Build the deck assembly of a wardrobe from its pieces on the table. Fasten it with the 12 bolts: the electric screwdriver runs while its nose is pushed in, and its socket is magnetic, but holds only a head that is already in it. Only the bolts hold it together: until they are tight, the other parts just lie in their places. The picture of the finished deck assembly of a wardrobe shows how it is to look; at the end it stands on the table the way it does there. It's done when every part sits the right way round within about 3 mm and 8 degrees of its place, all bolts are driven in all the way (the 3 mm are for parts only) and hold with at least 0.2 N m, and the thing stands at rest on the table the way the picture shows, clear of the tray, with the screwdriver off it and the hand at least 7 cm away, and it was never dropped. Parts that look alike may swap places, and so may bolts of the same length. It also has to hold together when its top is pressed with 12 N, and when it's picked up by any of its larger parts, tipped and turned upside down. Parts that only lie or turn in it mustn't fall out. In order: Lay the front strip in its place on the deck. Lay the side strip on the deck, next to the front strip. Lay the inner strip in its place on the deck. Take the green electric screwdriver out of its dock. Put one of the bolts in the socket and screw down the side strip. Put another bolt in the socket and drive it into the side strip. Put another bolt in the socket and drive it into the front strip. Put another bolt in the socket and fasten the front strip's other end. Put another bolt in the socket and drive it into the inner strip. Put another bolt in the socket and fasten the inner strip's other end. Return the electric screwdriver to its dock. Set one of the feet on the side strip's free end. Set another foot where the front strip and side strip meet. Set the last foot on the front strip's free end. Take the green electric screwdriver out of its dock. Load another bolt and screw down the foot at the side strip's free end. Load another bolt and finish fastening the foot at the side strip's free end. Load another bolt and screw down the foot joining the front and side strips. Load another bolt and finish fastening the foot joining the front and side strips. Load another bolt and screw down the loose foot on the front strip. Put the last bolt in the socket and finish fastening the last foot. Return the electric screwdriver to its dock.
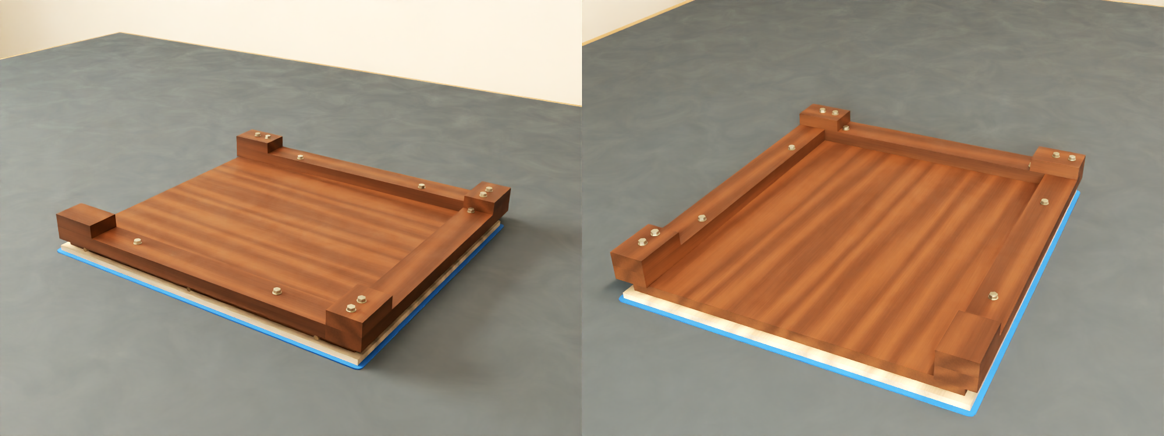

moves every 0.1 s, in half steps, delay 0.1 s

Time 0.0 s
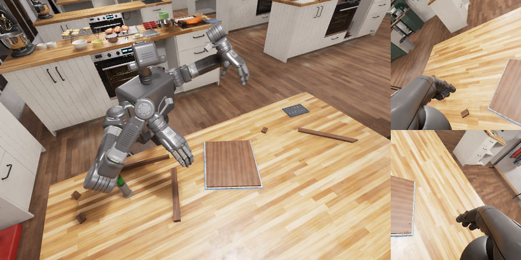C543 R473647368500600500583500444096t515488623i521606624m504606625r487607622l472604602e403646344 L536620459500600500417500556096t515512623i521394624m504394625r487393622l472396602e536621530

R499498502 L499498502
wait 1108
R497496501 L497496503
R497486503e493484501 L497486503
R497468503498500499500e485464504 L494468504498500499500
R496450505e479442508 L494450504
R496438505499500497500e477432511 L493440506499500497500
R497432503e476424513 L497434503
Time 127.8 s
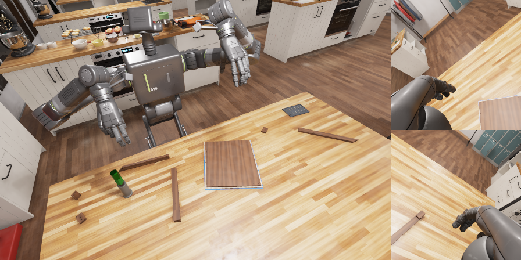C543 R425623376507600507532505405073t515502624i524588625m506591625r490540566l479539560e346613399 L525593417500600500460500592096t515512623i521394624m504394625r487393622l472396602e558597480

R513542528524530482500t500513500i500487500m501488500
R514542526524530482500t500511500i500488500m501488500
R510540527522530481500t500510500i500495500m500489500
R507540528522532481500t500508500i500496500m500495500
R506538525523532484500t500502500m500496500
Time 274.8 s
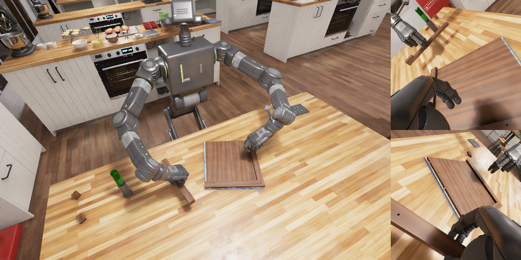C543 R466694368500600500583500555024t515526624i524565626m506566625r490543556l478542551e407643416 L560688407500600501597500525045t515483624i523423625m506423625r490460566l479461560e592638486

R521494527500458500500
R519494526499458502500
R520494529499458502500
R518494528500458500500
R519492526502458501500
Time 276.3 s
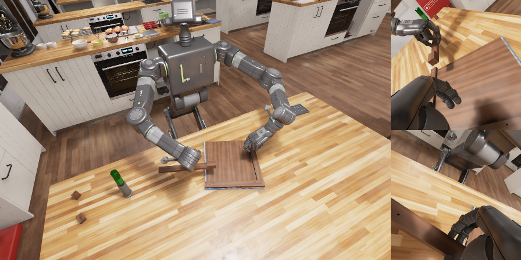C543 R479692386500600500494500600024t515526624i524565626m506566625r490543556l478542551e428636410 L560688407499600501597500525045t515483624i523423625m506423625r490460566l479461560e592638486

R518492528500458500500e528470493
R519496531500458500500e530472496
R520496529500460500500e530468496
R518494528500460500500e532470497
R518494528500458500500e532472497
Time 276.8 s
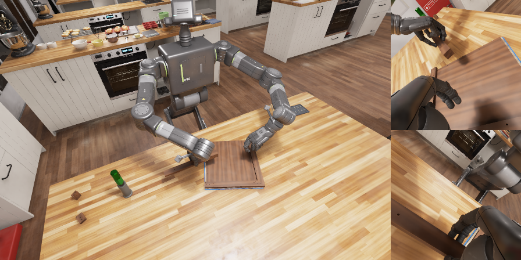C543 R484691392500600500460500592024t515526624i524565626m506566625r490543556l478542551e434629409 L560688407499600501597500525045t515483624i523423625m506423625r490460566l479461560e592637486

R519494526500458500500e531470499
R519494526500458500500e533470500
R517494525500460500500e532468502
R517492525500458500500e534466502
R517494525500458500500e535466505
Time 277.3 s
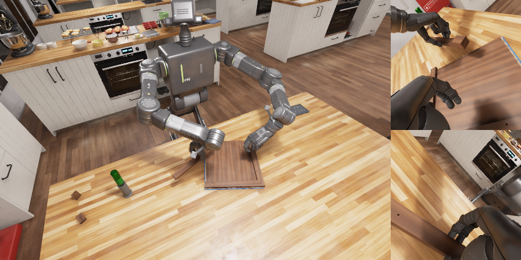C543 R489690398500600500431500573024t515526624i524565626m506566625r490543556l478542551e441622409 L560688407499600501597500525045t515483624i523423625m506423625r490460566l479461560e592638486

R518494528500458500500e537466506
R519492526500460500500e536464508
R518494528500460500500
R518494528500458500500
R518494528500458500500
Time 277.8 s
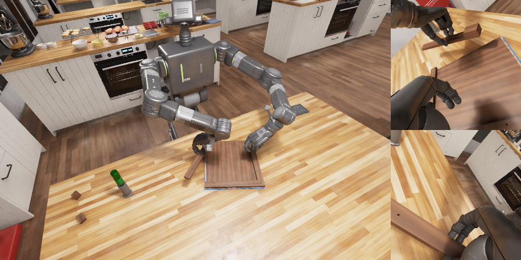C543 R494689404500600500411500545024t515526624i524565626m506566625r490543556l478542551e449613410 L560689407499600501597500525045t515483624i523423625m506423625r490460566l479461560e592638486

R519496526500458500500
R517496525500460500500
R517494525500460500500e524484509
R512494521500468500500
R510496516498476499500
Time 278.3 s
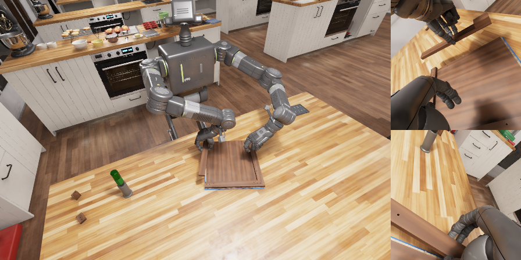C543 R498689410500600500401500513024t515526624i524565626m506566625r490543556l478542551e454611412 L560688407499600501597500525045t515483624i523423625m506423625r490460566l479461560e592638486

R504498511500488500500
R500498504500494500500
hold
R497498501
hold
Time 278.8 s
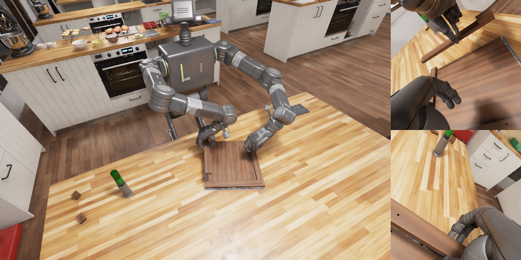C543 R500688412500600500400500501024t515526624i524565626m506566625r490543556l478542551e456610412 L560689407499600501597500525045t515483624i523423625m506423625r490460566l479461560e592637486

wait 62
R497500501
R497514503498500499500
R495532502498502499500
R496554505
R496568505498504499500
R497566505
